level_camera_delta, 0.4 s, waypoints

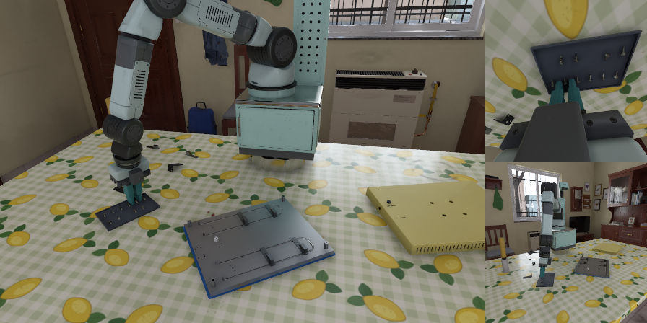R -331 505 761, -10 99 11, -72 0 -70, 13. Camera 1282, -2 46 89, 100 4 0

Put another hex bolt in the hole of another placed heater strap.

R500503501500500500487
